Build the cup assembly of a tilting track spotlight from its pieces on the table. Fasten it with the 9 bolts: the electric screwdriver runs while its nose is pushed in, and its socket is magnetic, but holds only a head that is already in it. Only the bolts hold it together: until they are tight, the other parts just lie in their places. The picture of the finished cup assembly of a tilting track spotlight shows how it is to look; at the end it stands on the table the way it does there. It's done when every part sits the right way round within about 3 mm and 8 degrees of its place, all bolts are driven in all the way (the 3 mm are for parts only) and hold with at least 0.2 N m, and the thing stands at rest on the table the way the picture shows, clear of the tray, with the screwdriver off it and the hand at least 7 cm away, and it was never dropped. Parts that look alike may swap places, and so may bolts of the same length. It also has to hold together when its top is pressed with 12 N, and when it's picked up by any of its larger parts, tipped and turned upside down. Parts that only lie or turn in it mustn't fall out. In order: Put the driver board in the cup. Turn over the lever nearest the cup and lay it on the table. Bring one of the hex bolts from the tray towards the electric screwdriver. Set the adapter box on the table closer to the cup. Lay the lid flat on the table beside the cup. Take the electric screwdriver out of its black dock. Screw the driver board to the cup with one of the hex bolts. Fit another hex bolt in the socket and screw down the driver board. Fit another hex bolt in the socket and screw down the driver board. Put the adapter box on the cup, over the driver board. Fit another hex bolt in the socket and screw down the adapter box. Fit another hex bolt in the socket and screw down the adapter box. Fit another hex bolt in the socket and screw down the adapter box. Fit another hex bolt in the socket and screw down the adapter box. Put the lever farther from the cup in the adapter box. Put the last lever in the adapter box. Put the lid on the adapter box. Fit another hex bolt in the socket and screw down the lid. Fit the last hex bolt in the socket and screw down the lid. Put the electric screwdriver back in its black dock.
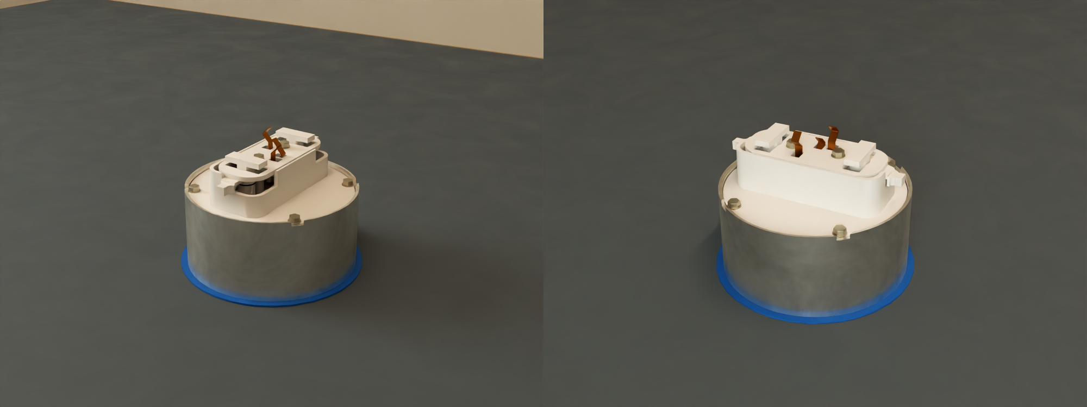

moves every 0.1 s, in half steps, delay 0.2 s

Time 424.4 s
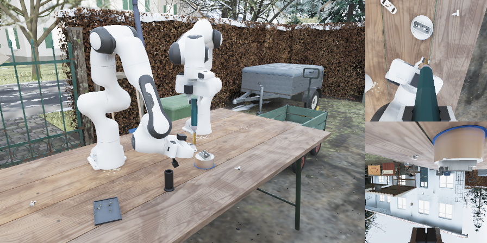C517 R517620536590523537462500593002e431499540 L516570537501600499577499436028e533499655

hold
hold
hold
hold
hold
hold
L500498500500500502500
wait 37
R500500500500500500515
R500500500500500500508
hold
hold
hold
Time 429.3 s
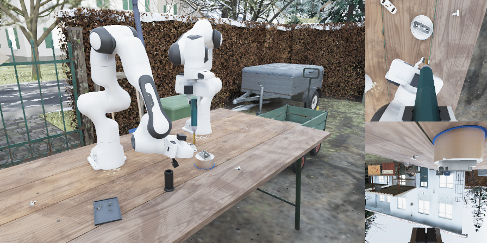C517 R516620536590523537462500593009e431499540 L516570537500600499577499436028e533499655

L500496500
L502496502
R494498496 L504496506
R485496491500500502500 L509500511
